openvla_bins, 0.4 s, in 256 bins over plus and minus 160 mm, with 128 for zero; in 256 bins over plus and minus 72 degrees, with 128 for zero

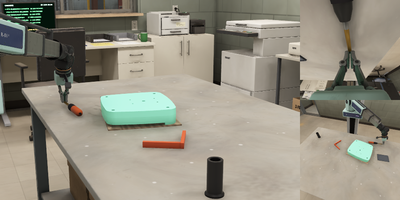R -382 -6 1939, -9 85 53, -92 14 -38, 2. Base. Camera 473, -1 -97 -23

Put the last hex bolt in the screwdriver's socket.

131 129 127 115 119 152 0 128 128 128
